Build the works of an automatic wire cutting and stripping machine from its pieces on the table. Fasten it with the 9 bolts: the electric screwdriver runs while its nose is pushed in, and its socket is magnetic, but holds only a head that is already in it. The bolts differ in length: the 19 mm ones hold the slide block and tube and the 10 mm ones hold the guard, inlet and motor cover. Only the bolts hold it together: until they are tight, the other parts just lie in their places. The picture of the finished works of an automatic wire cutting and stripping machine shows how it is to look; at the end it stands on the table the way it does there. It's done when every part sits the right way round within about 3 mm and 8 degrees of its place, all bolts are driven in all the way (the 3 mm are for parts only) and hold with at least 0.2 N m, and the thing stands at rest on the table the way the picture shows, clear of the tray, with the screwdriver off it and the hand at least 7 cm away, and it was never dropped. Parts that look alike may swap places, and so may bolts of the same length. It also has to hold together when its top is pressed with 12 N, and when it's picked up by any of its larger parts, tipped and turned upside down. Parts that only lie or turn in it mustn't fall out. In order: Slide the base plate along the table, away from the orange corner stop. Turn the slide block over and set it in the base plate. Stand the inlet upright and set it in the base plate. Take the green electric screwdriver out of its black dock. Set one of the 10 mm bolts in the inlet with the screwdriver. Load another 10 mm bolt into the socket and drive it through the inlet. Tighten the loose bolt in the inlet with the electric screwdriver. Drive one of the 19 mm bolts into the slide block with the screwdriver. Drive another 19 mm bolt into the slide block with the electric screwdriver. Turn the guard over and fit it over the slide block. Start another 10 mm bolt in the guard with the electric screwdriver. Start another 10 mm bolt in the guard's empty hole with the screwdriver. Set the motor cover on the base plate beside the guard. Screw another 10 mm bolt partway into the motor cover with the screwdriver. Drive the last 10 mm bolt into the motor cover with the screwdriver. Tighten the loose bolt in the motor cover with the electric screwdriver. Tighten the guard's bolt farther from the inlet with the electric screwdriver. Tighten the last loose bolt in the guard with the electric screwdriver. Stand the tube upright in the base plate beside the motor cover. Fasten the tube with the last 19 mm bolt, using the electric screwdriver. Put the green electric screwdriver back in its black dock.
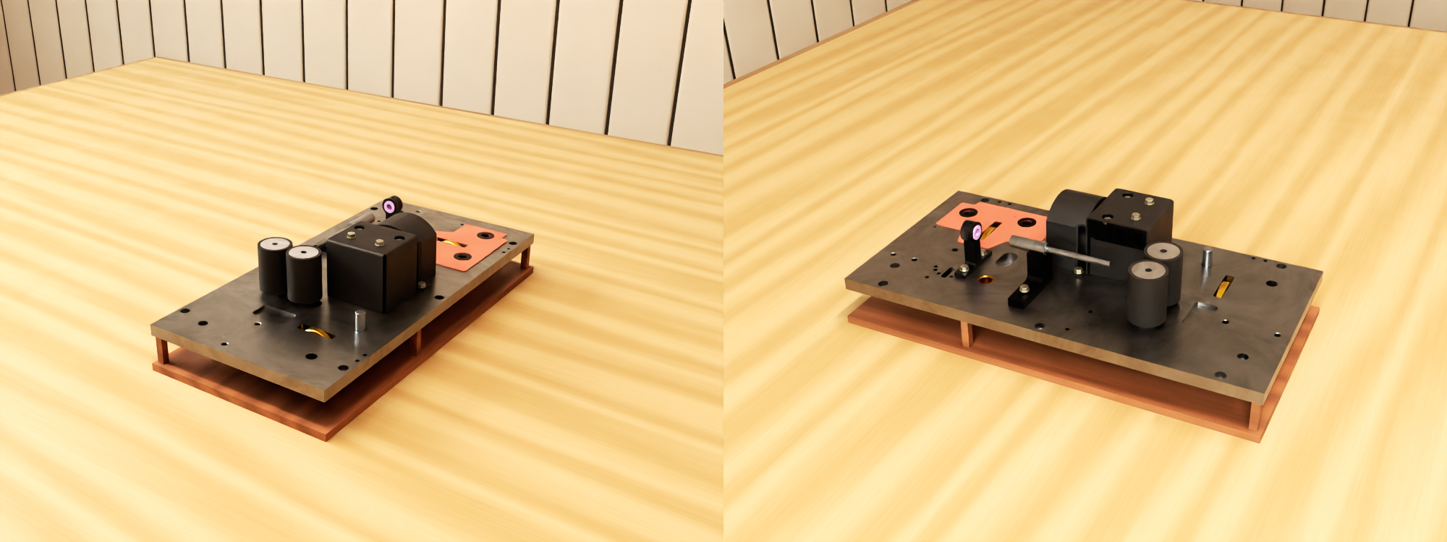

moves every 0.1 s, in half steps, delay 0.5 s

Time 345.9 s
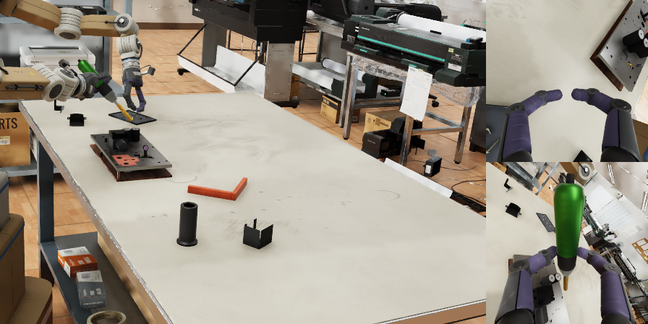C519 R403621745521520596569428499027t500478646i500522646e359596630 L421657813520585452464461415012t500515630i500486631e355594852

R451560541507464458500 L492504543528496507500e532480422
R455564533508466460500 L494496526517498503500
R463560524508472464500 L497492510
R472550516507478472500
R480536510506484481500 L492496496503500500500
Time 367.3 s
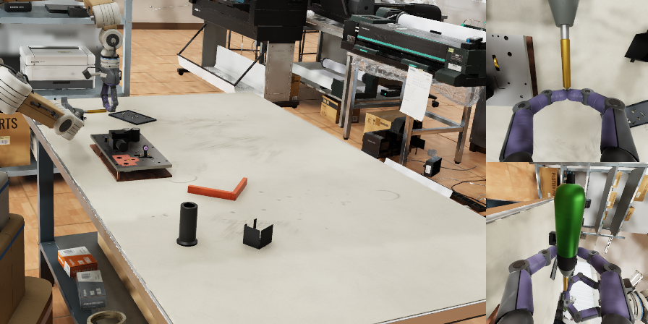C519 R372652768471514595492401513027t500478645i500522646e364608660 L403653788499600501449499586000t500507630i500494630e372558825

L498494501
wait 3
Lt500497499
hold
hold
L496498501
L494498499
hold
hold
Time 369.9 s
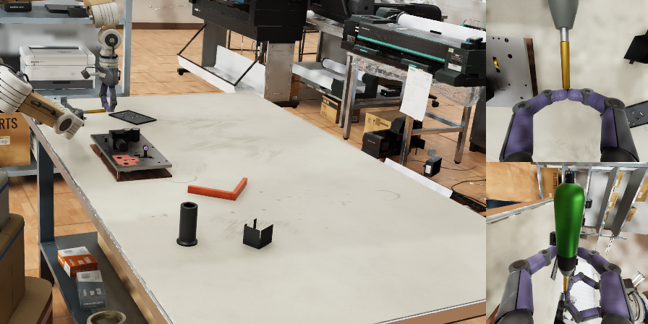C519 R372652769471518594490402516027t500478645i500522646e365606660 L402652788499600501449499586000t500507630i500494630e372558826

R497490502463502477500
R497490502465502479500
R498490504463500480500
R498490504463500480500
R496492505465500479500
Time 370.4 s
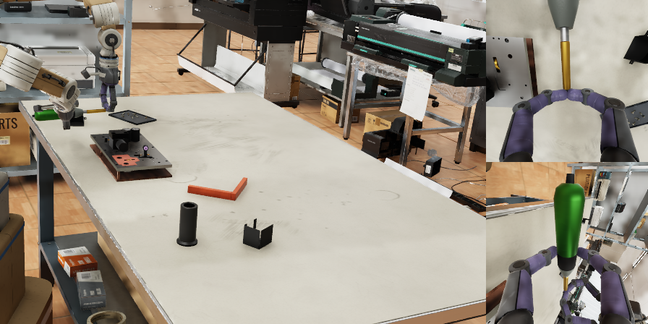C519 R372651769477549584474414543027t500478645i500522646e372592660 L402652788499600501449499586000t500507630i500494630e372558826

R497494502477500485500e499454556
R499494498490500493500 L495498496
Ri500461480
hold
R500496500 L496496498
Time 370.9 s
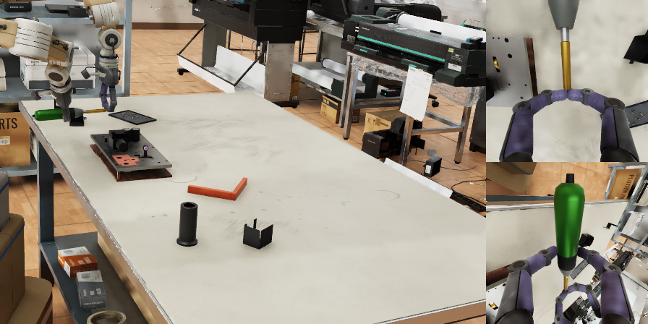C519 R372651769490576564460438567027t500478645i500522646e376576673 L402652788499600501449499586000t500507630i500494630e372558825

hold
hold
hold
hold
hold
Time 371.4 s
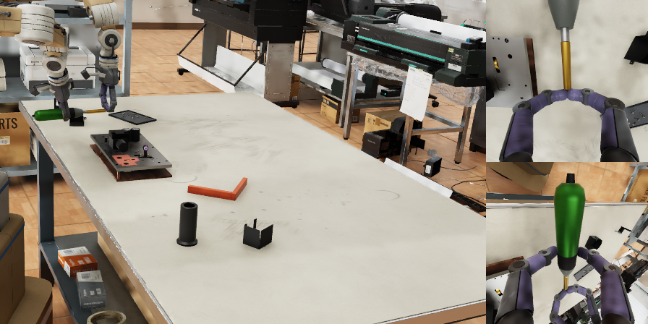C519 R372651769495583555455449573027t500478645i500522646e376570679 L402653788499600501448499586000t500507630i500494630e372558825

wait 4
L500498500
L504498502
L507498502
L508498504
L506498505
L504496505
hold
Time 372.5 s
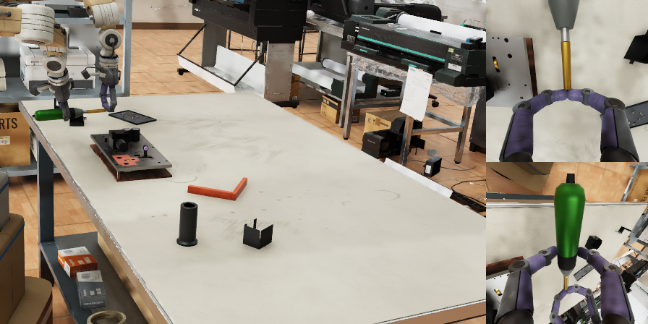C519 R372651769496583555455449573027t500478645i500522646e376570680 L402653788499600501449499586000t500507630i500494630e372558825

L499496498
hold
hold
hold
hold
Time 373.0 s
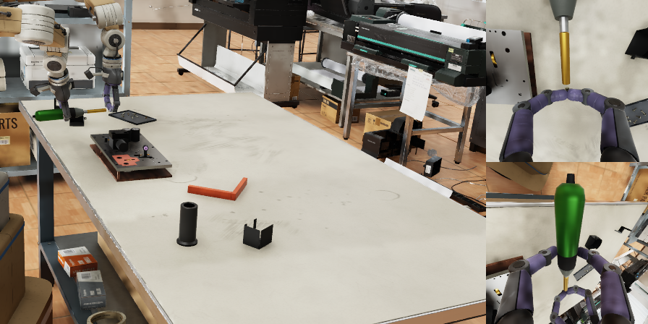C519 R372651769495583555456449573027t500478645i500522646e376570680 L404653790499600501449499586000t500507630i500494630e372558825

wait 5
Rt500529485
hold
hold
Rt500528486
Ri500460479
hold
hold
hold
hold
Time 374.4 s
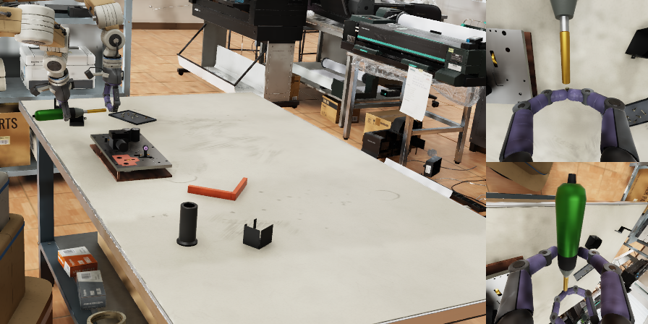C519 R372651769495583555456449573027t500479645i500523647e376570680 L404653790499600501449499586000t500507630i500494630e372558825

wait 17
Rt500527487
hold
hold
hold
hold
hold
hold
L496496498
L494494495
L491494494
Ri500460478 L491494494
L492496496
hold
L495498496
hold
hold
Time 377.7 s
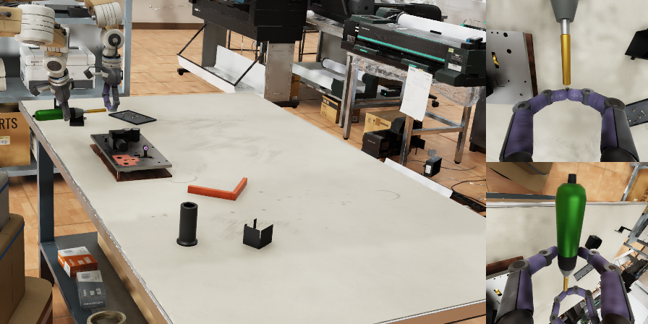C519 R372651769495583555456449573027t500479645i500523647e376570680 L404652789499600501449499586000t500507630i500494630e372558825

hold
hold
hold
Li500505497
L496496498
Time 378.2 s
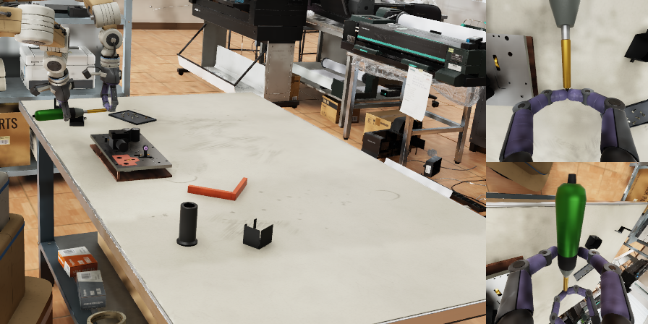C519 R372651769495583555456449573027t500479645i500523646e376570680 L403652788499600501449499586000t500507630i500494630e372558825

Ri500459478 L495496496
L495496496
R498496497504500502500 L492496496
R499496496514500509500
R501498494527500517500
R504500495534500520500 L498498497
R502502493537500520500
R501502494537500520500
R501502494537500520500
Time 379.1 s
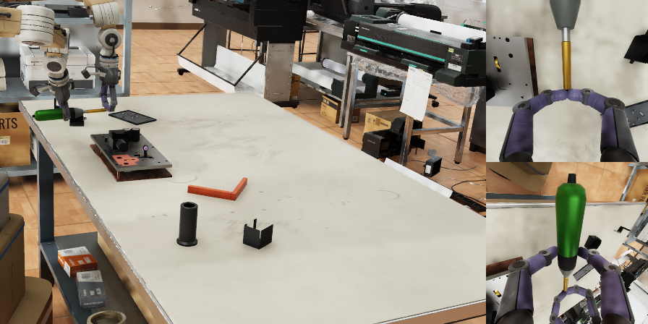C519 R372651769494582557456447572027t500479645i500523646e376570679 L402652788500600501449499586000t500507630i500494631e372558825

R502500496537500520500
R502502496537502520500
R500502497537502520500
R499502498537500520500
R499500498537500520500
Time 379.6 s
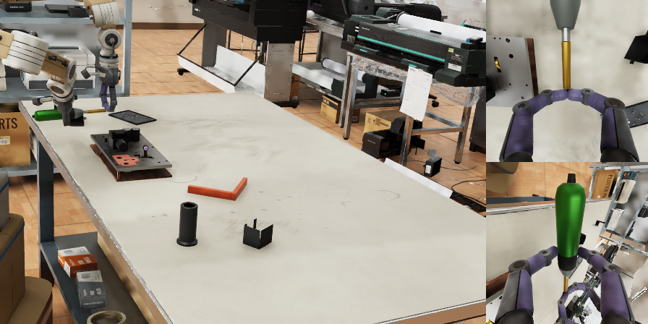C519 R372651769481560578468421553027t500479645i500522646e375585665 L402652788499600501449499586000t500507630i500494631e372558825

R499500498537500520500
R497502500534500520500
R497502500533500518500
hold
R497498500508500504500 L494496499
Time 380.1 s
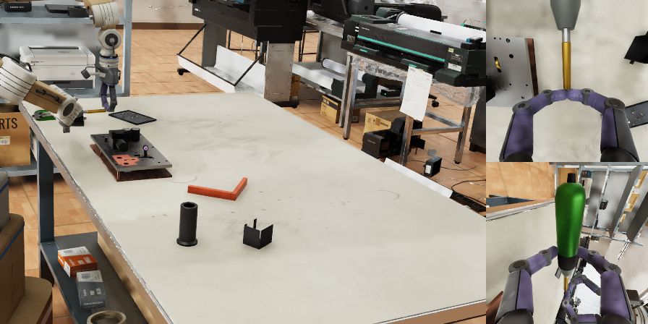C519 R372652769473528592485404524027t500479645i500522646e368601658 L402652788499600501448499586000t500507630i500494631e372558825

hold
R498496501500502500500
hold
hold
hold
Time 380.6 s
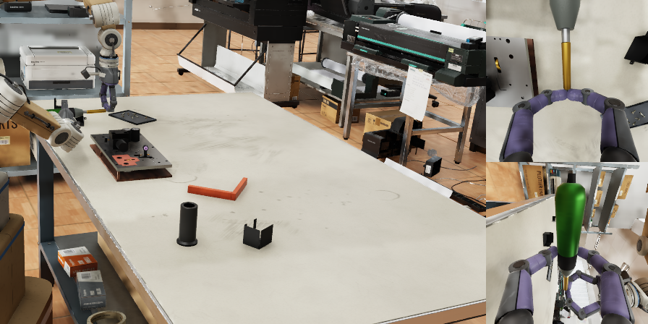C519 R372652768471501596498400500027t500479645i500522646e360614663 L402652788499600501449499586000t500507630i500494631e372558825

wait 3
Rt500527488
hold
hold
Lt500498499i500504498
Rt500528487 Lt500499500i500501500
Ri500460478 Lt500502500i500498500
Lt500504500i500496500
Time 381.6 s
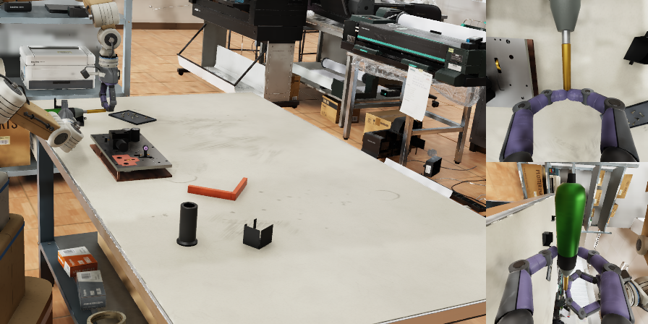C519 R372652769471500596499400500027t500479645i500522646e360614663 L402652788499600501449499586000t500507630i500494631e372558825

Lt500508500i500492500
Lt500509500
Lt500508500i500495500
Lt500502500
Lt500499500
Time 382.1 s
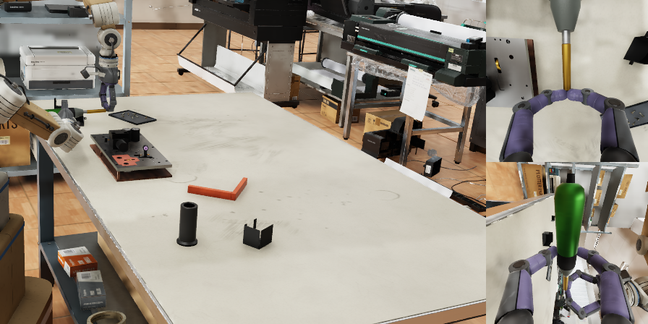C519 R372652769471500596499400500027t500478645i500522646e360614663 L402652788499600501449499586000t500507630i500493631e372558825

hold
hold
L501498502t500499500
R496496498 L505498504
R492496496 L512496506
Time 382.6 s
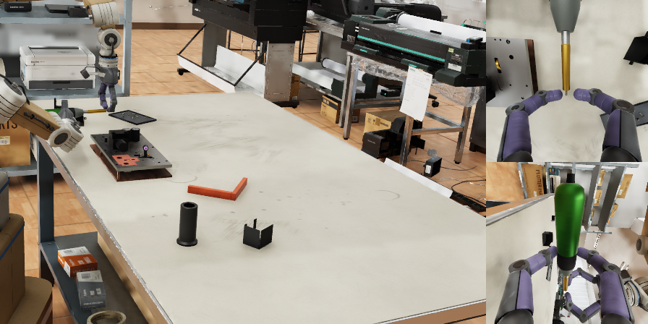C519 R372652769471500596499400500027t500478645i500522646e360614663 L402652788499600501449499586016t500518630i500486631e372558825

R486496495 L517496510
R482496493 L521496512
R483496490 L518496511
L510496507
hold
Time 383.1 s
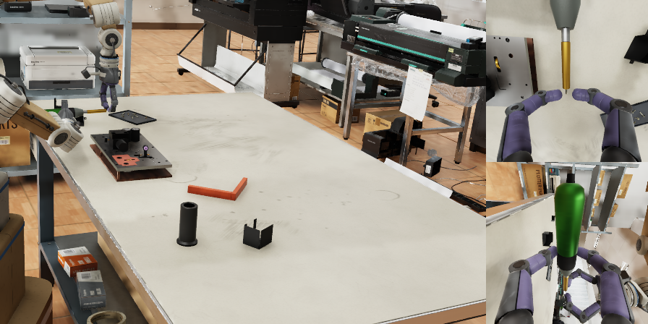C519 R372652769471500596499400500027t500478645i500522646e360614663 L403652788499600501448499586014t500516630i500485631e372558825

hold
hold
hold
hold
hold
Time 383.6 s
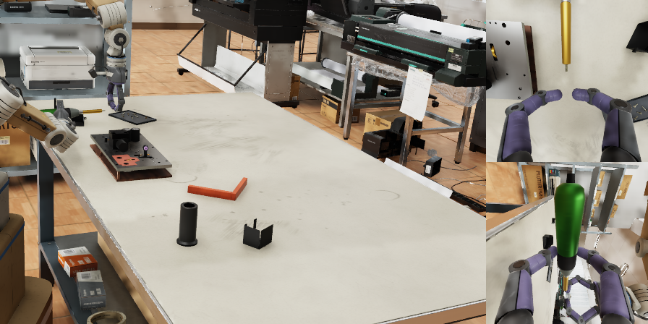C519 R369652767471500596499400500027t500478645i500522646e359615660 L407652791499600501449499586013t500515630i500485631e372558824

hold
hold
hold
hold
hold
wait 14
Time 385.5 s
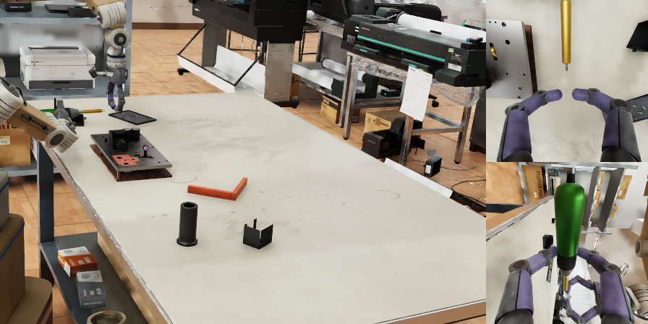C519 R369652767471500596499400500027t500478645i500522646e359615660 L407652791499600501449499586013t500515630i500485631e372558824

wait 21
R498494497
R497484492498502504500
R498470487495506511500 L498496497499498498500t500507500i500493500
R498450477493512520500e504484440 L502494489494492495500t500517502i500483500
R498432467488518528500 L506492478489482491500e497502512
R506416454487524537500 L511490465479466485500
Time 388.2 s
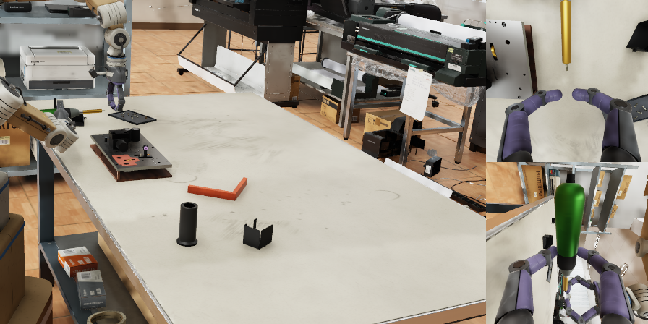C519 R369652767471500596499400500027t500478645i500522646e359615660 L407652791499600501449499586013t500515630i500485631e372558824

R515406442488528541500 L515486449470452480500
R522412439490530544500 L520486436458440476500
R528422440491530546500 L527482428449434478500t500500499
R544428441493532548500 L532482422440432479500t500499498
R558434440496532545500e485456449 L535482422437436484500e486558535
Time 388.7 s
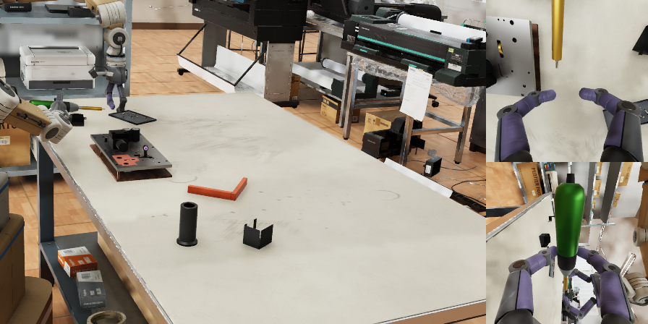C519 R369643763479503598512401505027t500478645i500522646e359612648 L408652789503600497444504582039t500529632i500473631e372558826

R570444439500532544500 L535482422432438488500t500500499
R578454438502534543500 L534482421427442491500
R579466445503534542500 L531486423425448495500
R585470450503534542500 L529486422420452499500e478600497
R587478456505534541500i500460477 L532484425417458501500
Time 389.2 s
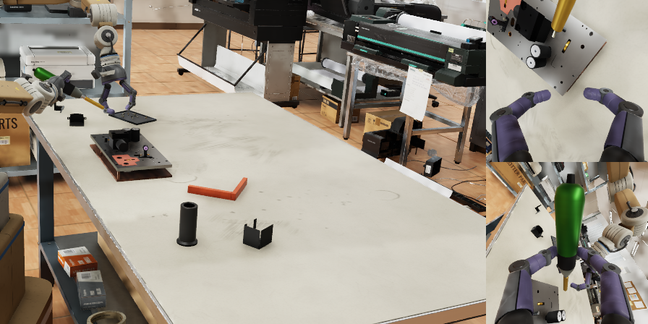C519 R377623748504511599551414507027t500478645i500522646e353603627 L416648771530590469416540536047t500532631i500468631e369567838

R592480460508534539500 L533484426417464501500
R598486465510536537500e518488511 L529488434422472502500e476600450
R599490470512536536500 L523488443435480503500
R604502473514538537500 L514490458450486502500
R603510479516540535500 L506494471466492500500
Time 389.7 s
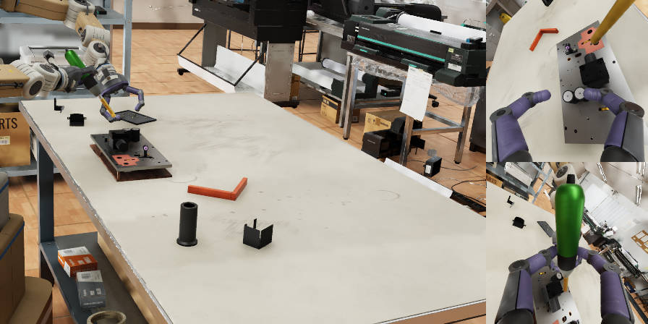C519 R399613733528517594579440487027t500479645i500522646e350594618 L426644750556560443417543464047t500532630i500468631e365587841

R594518486516538533500 L501496487483496497500
R583522491517536530500e529512543
R559524496514530522500 L497496500
R540522501510524517500
R520518503505514511500
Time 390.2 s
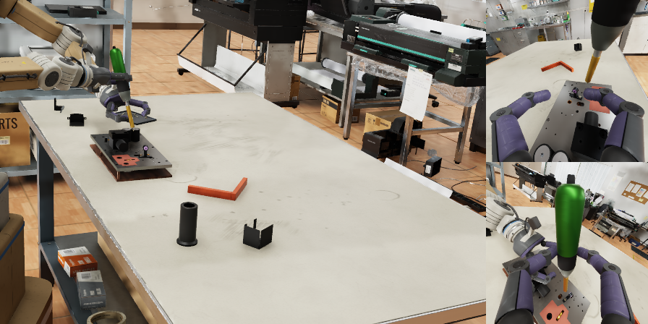C519 R426611724550522584586472457027t500479645i500522646e354591621 L433640733569524432429505430047t500532630i500468631e359608830

R505510504502506503500
R497504502
R497500502
hold
hold
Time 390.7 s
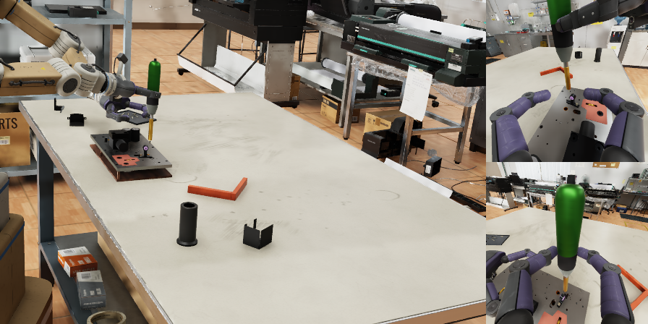C519 R446618721566526571574499432027t500479645i500522646e360595631 L434639732570518431430501429047t500532630i500468631e358611828

hold
hold
hold
hold
hold
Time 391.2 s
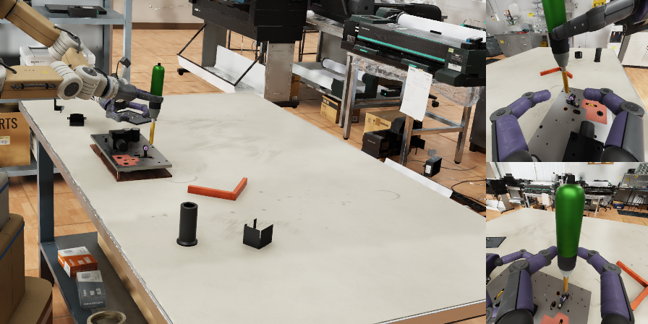C519 R447620721567527569572501430027t500479645i500522646e360596632 L434639732570518431430501429047t500532630i500468631e358611828

hold
hold
hold
hold
hold
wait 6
